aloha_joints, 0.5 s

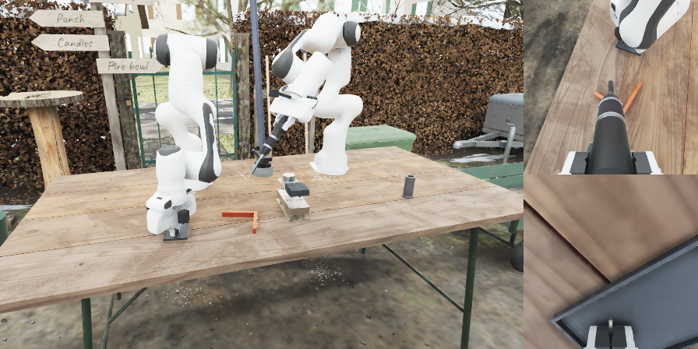R joints 5 26 -13 144 26 9 101, 498 -461 17, 3 -3 -100, -73 68 -4, 2. L joints 5 -4 41 130 51 25 -71, 464 -78 345, 17 -61 -78, -97 -25 -1, 33. Camera 1521 -467 575, -90 27 -34, 29 96 0
[0.092, -0.072, 0.721, 2.276, 0.898, 0.445, -1.235, 0.41, 0.094, 0.457, -0.220, 2.520, 0.461, 0.155, 1.763, 0.02]

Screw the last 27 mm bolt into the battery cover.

[0.092, -0.074, 0.720, 2.277, 0.906, 0.446, -1.241, 0.00, 0.049, 0.304, -0.160, 2.536, 0.465, 0.355, 1.636, 0.00]
